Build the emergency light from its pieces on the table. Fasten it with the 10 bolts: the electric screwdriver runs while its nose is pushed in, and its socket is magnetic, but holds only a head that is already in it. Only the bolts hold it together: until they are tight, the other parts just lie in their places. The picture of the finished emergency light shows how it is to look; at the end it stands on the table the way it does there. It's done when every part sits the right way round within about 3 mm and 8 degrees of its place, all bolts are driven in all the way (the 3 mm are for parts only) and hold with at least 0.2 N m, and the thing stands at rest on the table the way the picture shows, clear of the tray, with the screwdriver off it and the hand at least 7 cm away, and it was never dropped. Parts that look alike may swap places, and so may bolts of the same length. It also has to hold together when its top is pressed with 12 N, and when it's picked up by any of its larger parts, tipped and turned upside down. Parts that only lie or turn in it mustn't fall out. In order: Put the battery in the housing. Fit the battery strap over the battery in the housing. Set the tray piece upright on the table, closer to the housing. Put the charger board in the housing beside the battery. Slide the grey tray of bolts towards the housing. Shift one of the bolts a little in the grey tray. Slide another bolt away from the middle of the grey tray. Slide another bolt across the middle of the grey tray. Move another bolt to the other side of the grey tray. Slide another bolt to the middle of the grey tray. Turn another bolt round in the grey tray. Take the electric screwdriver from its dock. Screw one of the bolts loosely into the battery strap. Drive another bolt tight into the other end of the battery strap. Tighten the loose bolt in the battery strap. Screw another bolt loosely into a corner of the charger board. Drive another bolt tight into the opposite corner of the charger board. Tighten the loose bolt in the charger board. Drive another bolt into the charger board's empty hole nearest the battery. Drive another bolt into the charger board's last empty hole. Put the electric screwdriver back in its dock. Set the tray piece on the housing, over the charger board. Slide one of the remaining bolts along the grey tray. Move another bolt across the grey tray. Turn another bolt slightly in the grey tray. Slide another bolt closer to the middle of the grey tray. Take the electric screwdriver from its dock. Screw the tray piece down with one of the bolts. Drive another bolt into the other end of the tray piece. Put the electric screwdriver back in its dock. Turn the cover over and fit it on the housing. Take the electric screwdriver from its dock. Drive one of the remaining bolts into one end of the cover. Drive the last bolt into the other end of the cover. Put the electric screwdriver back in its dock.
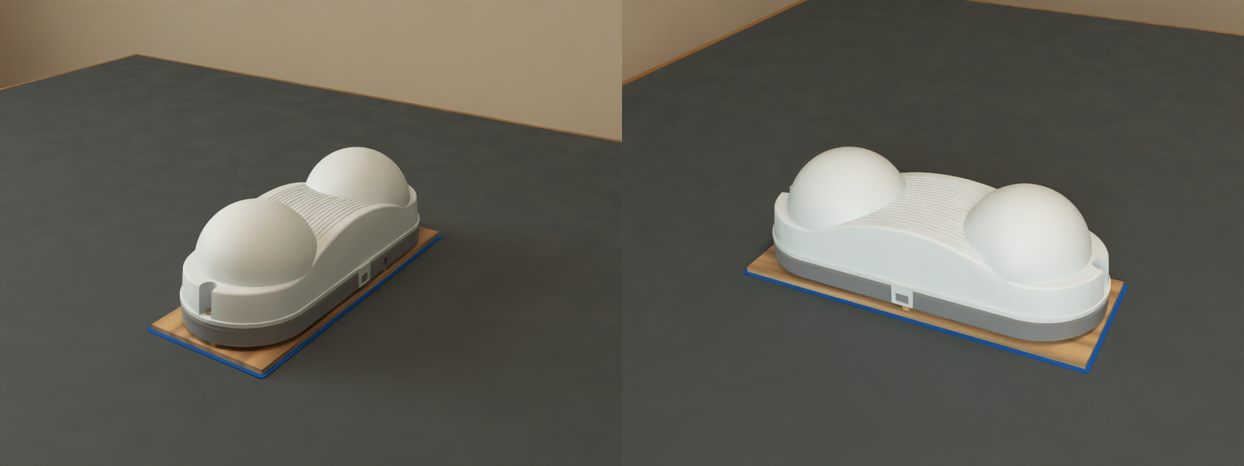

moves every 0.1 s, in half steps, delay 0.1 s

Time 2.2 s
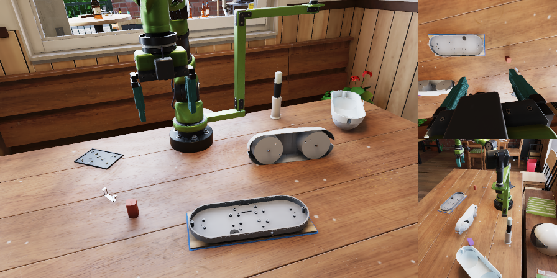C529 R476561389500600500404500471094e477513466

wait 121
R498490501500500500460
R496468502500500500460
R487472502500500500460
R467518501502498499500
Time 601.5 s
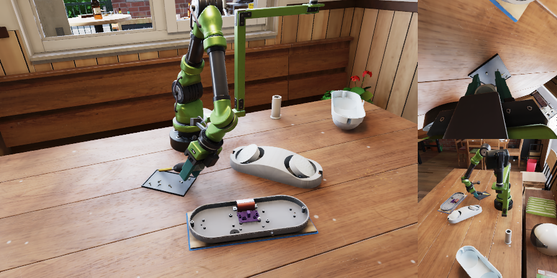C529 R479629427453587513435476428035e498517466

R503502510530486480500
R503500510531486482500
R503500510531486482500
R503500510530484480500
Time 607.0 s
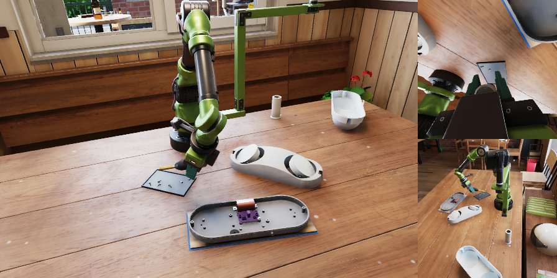C529 R485618419477589540456528415035e490519457

R550436444481504462500
R548442445479506461500
R548446447477506462500
R545448451473506464500
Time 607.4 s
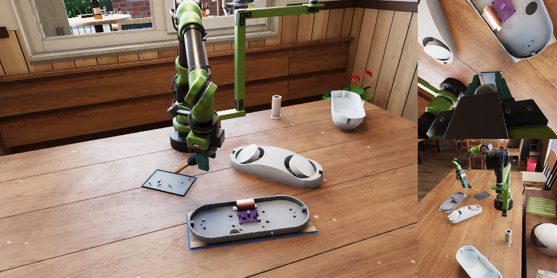C529 R496604407505596528461528412035e485516462

R543452456472506467500
R540458460472508467500
R541462462471510468500
R540468464468512471500
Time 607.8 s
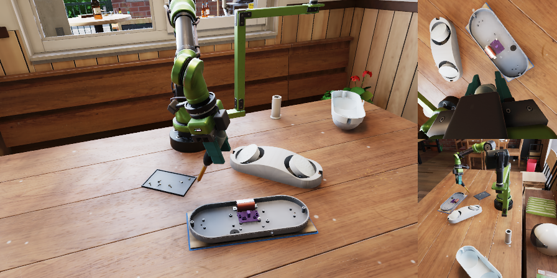C529 R505593397532595507463520409035e481513467

R540476469468512476500
R539488474471512478500
R536500478475510481500
R530518483482508487500
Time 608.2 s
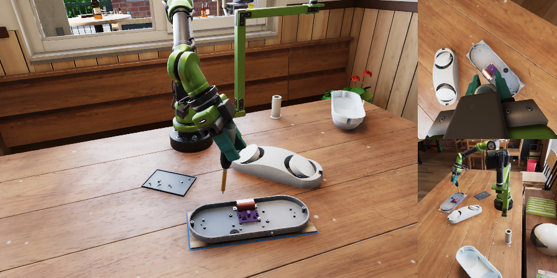C529 R514588390550585482458506410035e480511473

R522532487490506494500
R513538491495504498500
R505534497
R499522503
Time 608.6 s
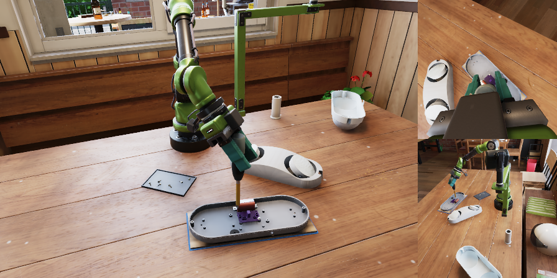C529 R520594387554579472454500411035e480512471

R498508501
hold
hold
hold
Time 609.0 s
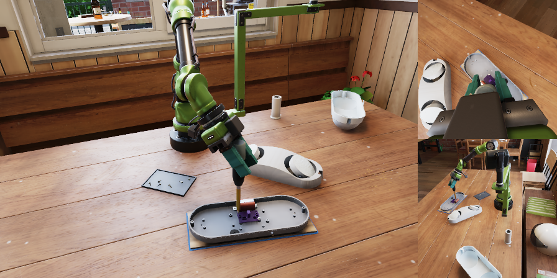C529 R520597387554579472454500411035e480512470

hold
hold
hold
hold
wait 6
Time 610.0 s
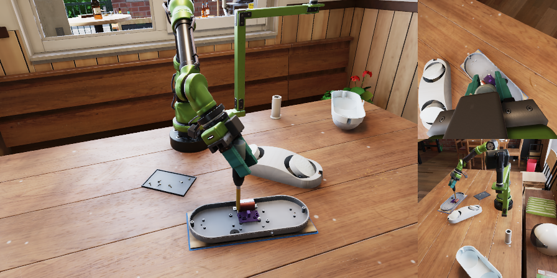C529 R520597387554579472454500411035e480512470

R501500502
R502502504
hold
hold
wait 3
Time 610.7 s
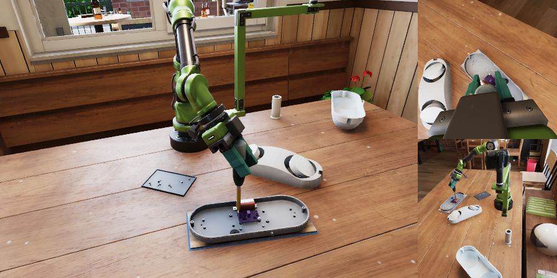C529 R520597387554579472454500411035e480512470

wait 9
R498498501
hold
hold
R500502500
R500504500
R500504500
R499502498
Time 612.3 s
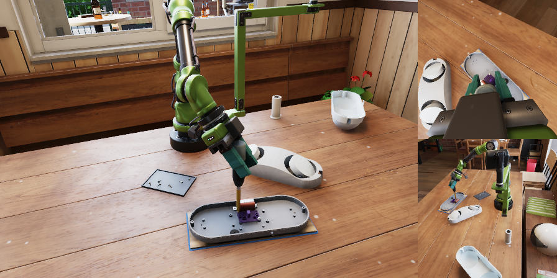C529 R520598387554579472454500411035e480512470

hold
hold
hold
hold
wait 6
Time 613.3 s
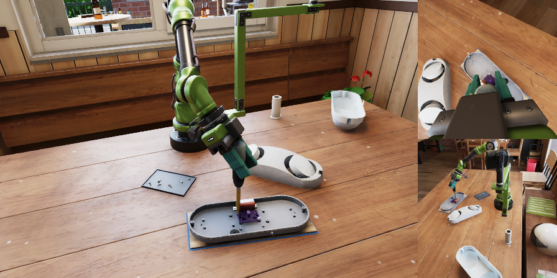C529 R520598387554579472454500411035e480512470

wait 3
R500500500
R500504500
R500506500
R500504500
R500502500
hold
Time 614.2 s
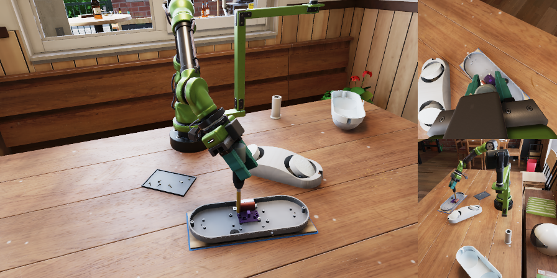C529 R520599387554579472454500411035e480512469

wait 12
R498502501
R498506501
R500508500
R500510500
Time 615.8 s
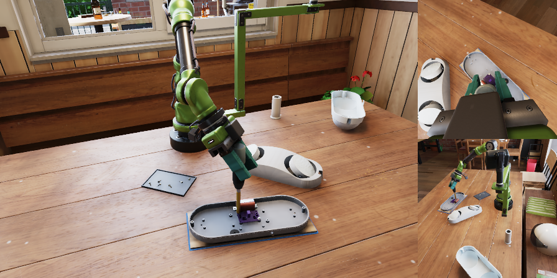C529 R520599387554579472454500411035e480512469

R501510502
R499510503
hold
hold
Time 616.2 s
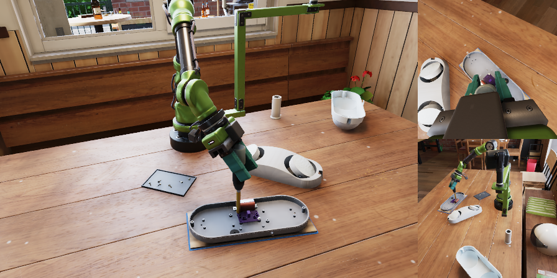C529 R520600387554579471454500411035e480513469

R500508500500500500500
hold
hold
R501510502
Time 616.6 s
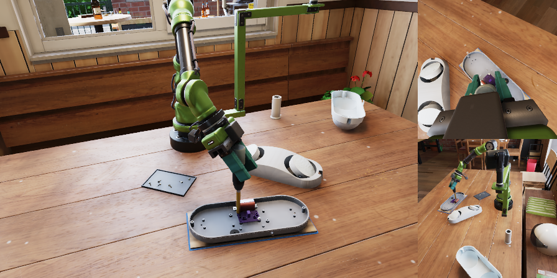C529 R520600387554579471453500411035e480513469

hold
hold
hold
hold
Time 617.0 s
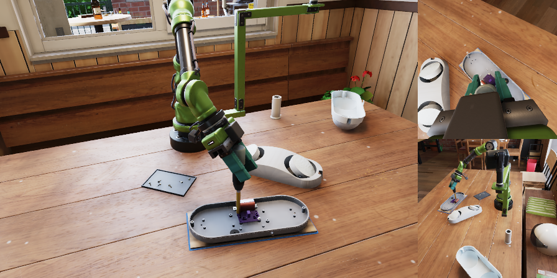C529 R520600387554579471453500412035e480513468

hold
hold
R500510500
hold
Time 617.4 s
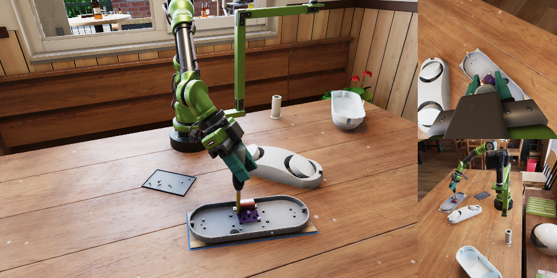C529 R520600387554579471453500412035e480513468

hold
hold
hold
hold
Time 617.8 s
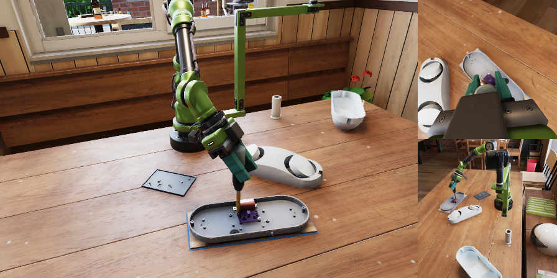C529 R520601387554579471453500412035e480513468

hold
R501510502
hold
hold
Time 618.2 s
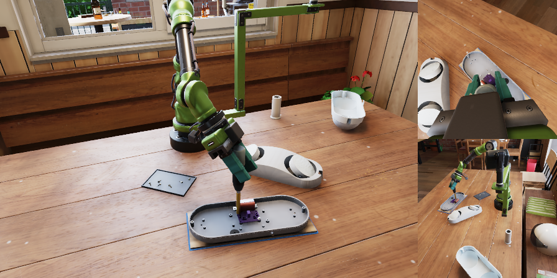C529 R520601387554579471453500412035e480513468

hold
hold
hold
hold
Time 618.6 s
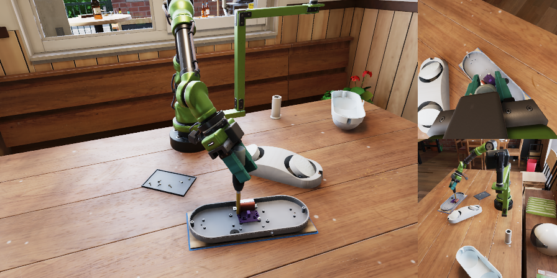C529 R520601387554579471453500412035e480513468

hold
hold
hold
hold
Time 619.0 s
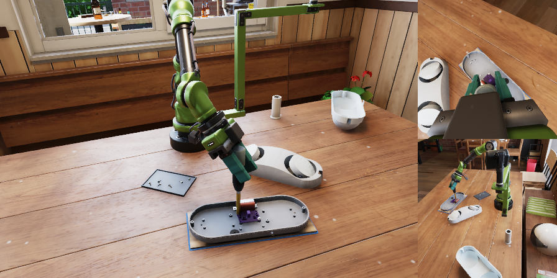C529 R520601387554579471453500412035e480513468

R500508500
hold
hold
hold
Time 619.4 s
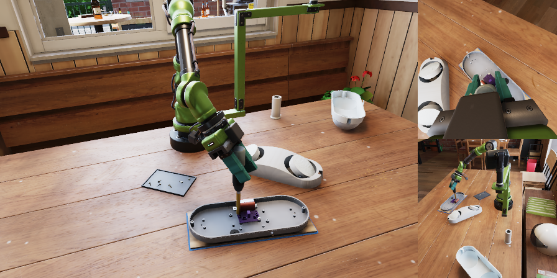C529 R520601387554579471453500412035e480513468

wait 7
R501506502500498500500
R501498502500494500500
R499492503500492500500
R499490503500494500500
R500486500
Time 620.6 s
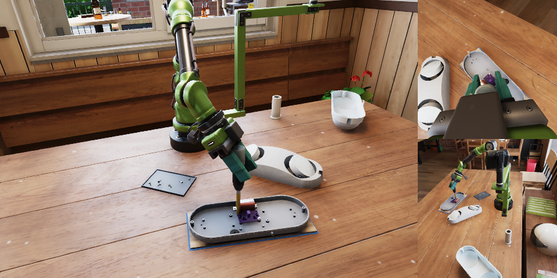C529 R520600387555579473456500410035e480513468

hold
hold
hold
hold
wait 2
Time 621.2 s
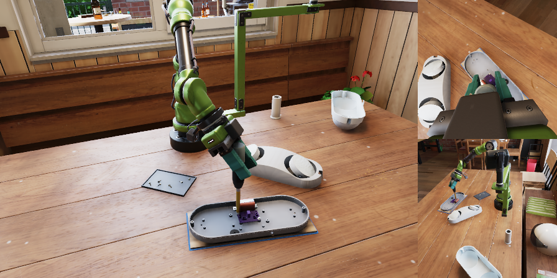C529 R520599387555579474458500409035e480513468

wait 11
R500496500
R506478499500496500500
R516458496500490500500
R535460489500482500500
R551474481500476500500
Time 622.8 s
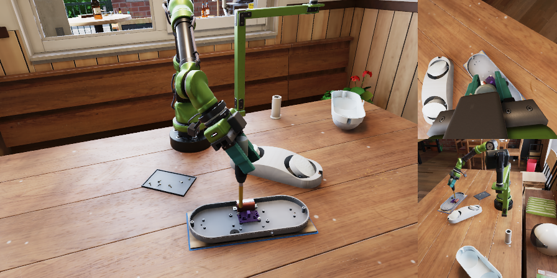C529 R522593387557579477462500407035e480512469

R551498481500478500500
R541516484500482500500
R522526491499490498500
R508526498499496498500
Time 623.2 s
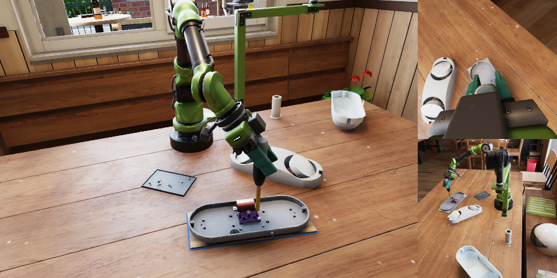C529 R532594383560579487478500403035e482516461

R500516500
hold
hold
hold
hold
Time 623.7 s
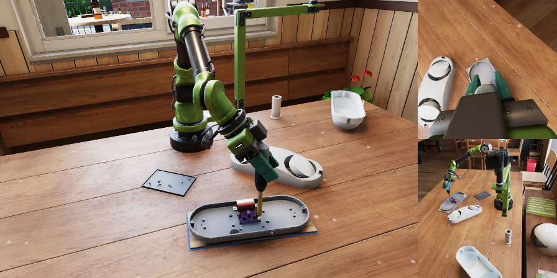C529 R533597383560579487478500402035e482517459

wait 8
R500500500
R498504501
R497508499
R499506498
R500504500
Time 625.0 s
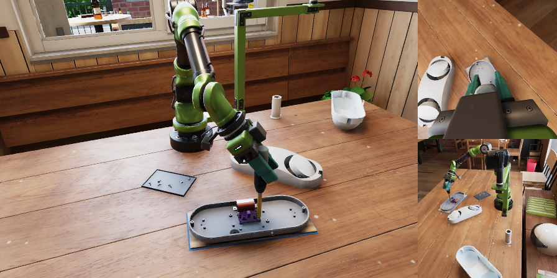C529 R532598383560579487478500402035e482518459

R500502500
R500502500
hold
R500500500
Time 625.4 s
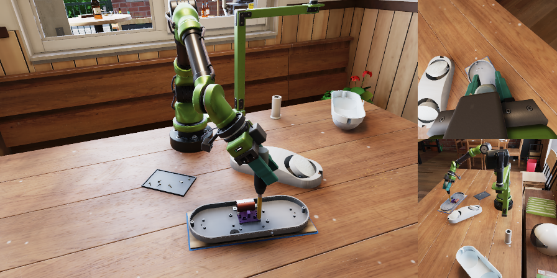C529 R532599383560579487478500402035e482518458

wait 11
R500500500
R500502500
hold
R500504500
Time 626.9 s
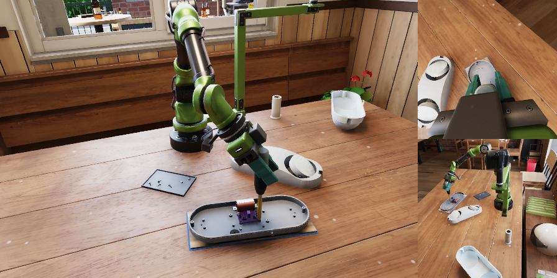C529 R533599383560579487478500402035e482518458

R500506500
R500508500e508502498
R500508500
R500508500
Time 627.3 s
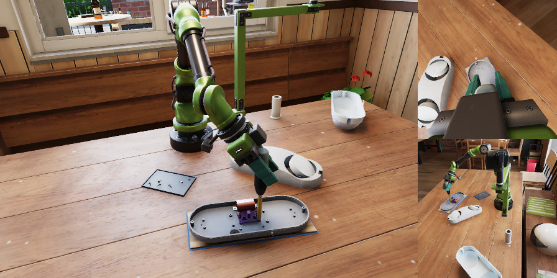C529 R533599383560579487478500402035e483518458

hold
hold
hold
R501506502
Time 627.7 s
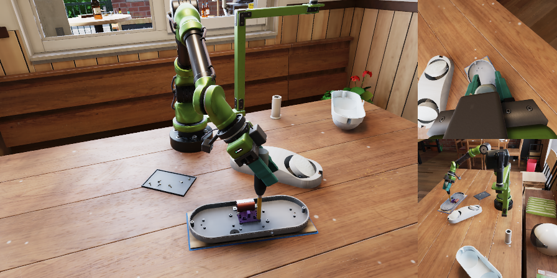C529 R532600383560579487478500402035e483518458

hold
hold
R497508499498500501500
hold
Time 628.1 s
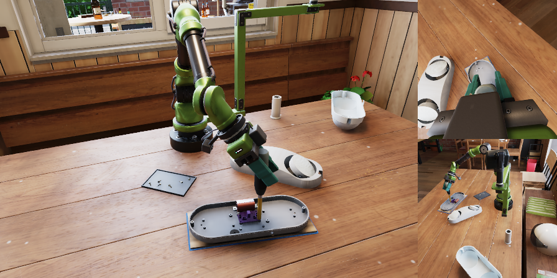C529 R533600383560579487478500402035e483518458

hold
hold
hold
hold
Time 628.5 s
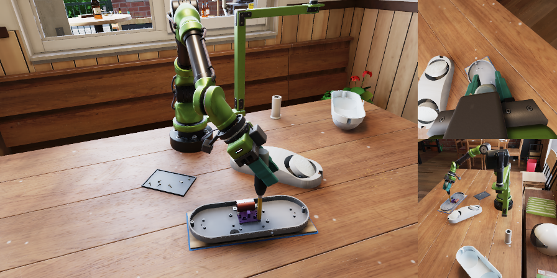C529 R533600383560579487478500402035e483518458

hold
hold
hold
hold
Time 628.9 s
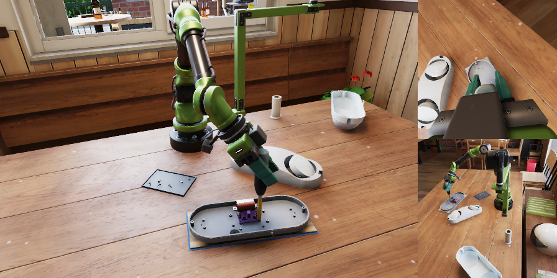C529 R533600383560579487478500402035e483518458

hold
hold
hold
hold
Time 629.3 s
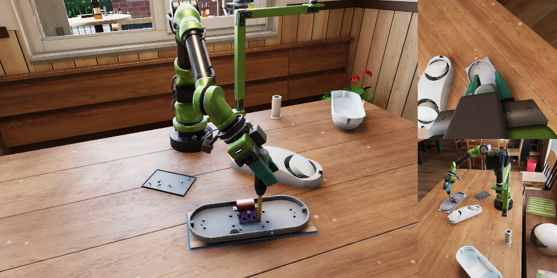C529 R533600383560579487478500402035e483518458

R499506498
R499508498
R500508500
R498508501
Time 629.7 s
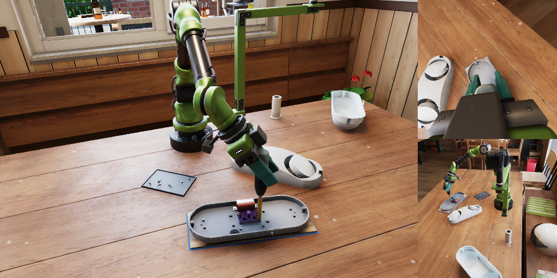C529 R533600383560579487478500402035e483518458

hold
R499508498
hold
hold
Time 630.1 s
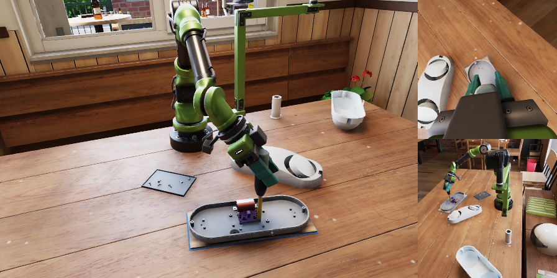C529 R533600383560579487478500402035e483518458

R498508501
hold
R497508499
hold
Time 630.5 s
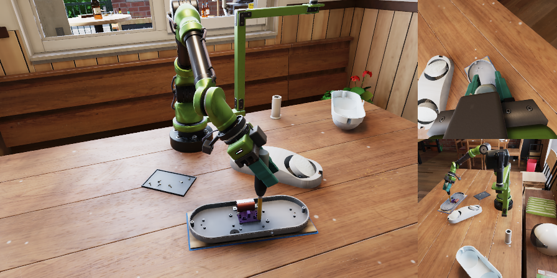C529 R533601383560579487478500402035e483518458

hold
R500510500
hold
hold
